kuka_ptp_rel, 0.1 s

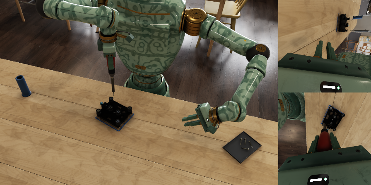R joints 124 23 -89 108 -105 113 -64, 425 -53 279, -1 0 -100, 92 39 -1, 34. L joints 86 73 -95 90 -58 73 -48, 475 307 85, 0 -79 -61, -36 -57 74, 15. Torso joints 238. Base. Camera 1168 294 917, -68 -20 -71, -30 95 2

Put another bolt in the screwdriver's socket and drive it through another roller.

R: PTP_REL {A1 -0.54, A2 1.19, A3 -0.24, A4 1.59, A5 -0.21, A6 -0.77, A7 -1.35}
R: GRIP(0.2)
L: PTP_REL {A1 1.31, A2 0.66, A3 -0.71, A4 -0.29, A5 -2.90, A6 0.93, A7 6.09}
L: GRIP(14.1)
